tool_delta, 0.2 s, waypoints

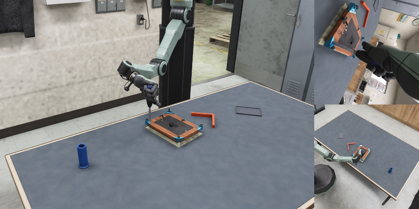R -30 661 1347, 7 38 -92, 99 7 11, 0, tips 81 114 94, 28 39 88, 7 36 72, -16 35 61. Base. Camera 836, 0 44 90, 100 -1 0

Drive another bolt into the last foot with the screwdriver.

R504501502500499500500t498500501i500501492m500505497r500504497 B500500500
